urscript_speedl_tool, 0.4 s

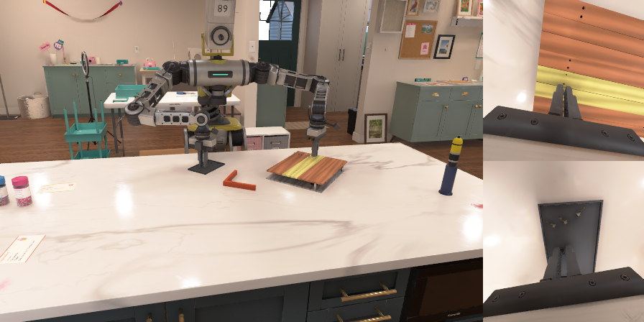R -160 544 1453, 0 100 0, 93 0 -37, 11. L 339 496 1491, 0 100 -1, -55 -1 -84, 5. Base. Camera 559, 1 34 94, 100 -2 0

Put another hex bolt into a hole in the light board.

speedl(in_tool([0.000, 0.000, -0.001, 0.00, 0.00, 0.00]), a=5) # right
rq_move(224) # right
speedl(in_tool([0.000, 0.000, 0.000, 0.00, 0.00, 0.00]), a=5) # left
rq_move(255) # left
set_base([0.000, 0.000, 0.000])
